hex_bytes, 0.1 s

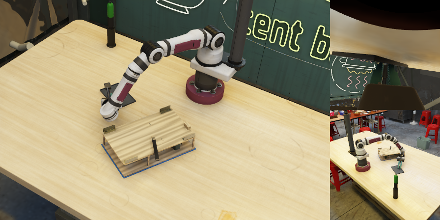R -152 1284 1537, -1 42 91, -100 7 -5, 11. Camera 1301, 4 66 75, 100 -5 0

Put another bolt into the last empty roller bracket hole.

800800800800800800FFB
